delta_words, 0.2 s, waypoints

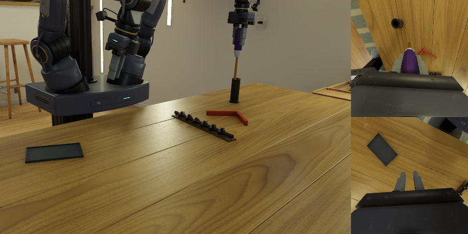R -172 186 981, -28 96 8, 26 0 96, 20. L 270 113 1441, -1 100 0, 55 0 -83, 31. Base. Camera 397, 1 30 95, 100 -5 0

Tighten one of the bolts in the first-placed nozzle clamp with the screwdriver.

R right 20 down 10 away 3 tipaway 1 cw 9 tipleft 2 L left 14 down 4 near 48 tipaway 0 close 31 B500500500
